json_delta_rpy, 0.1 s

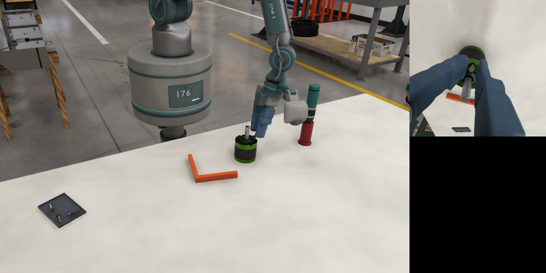R 500 103 90, 0 -23 -97, 99 -13 3, 16. Base. Camera 1274 -501 635, -77 40 -50, 46 89 1

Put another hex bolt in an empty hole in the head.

{"arm": {"position": {"x": -0.4, "y": 0.2, "z": 2.7}}}
